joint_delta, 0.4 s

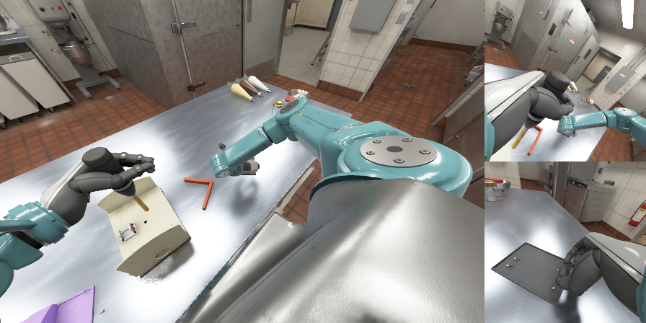R joints 72 47 -108 93 51 -99 -155, 415 -427 27, 35 -35 -87, -71 -71 0, 2, tips 17 34 106, 18 60 108, 6 43 74. L joints 39 16 -36 127 56 -56 73, 387 -85 378, -31 -92 -24, -94 33 -3, 0, tips 15 -43 123, 21 -48 125, 5 -40 122. Torso joints 319. Base. Head -48 48. Camera 117 -58 612, 44 -49 -75, -74 -67 0

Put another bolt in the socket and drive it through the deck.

R502519471533440531464499t500500500i499500500m500500500 L503500500501499497502500t512468482i496534476m501507494 B500500500
